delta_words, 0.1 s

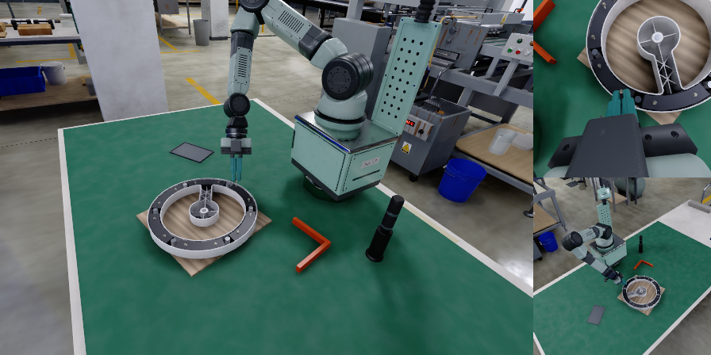R -62 542 751, 5 84 -54, -100 2 -6, 6. Camera 616, 4 58 81, 100 -6 0

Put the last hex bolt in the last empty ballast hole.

R down 3 away 1 close 6
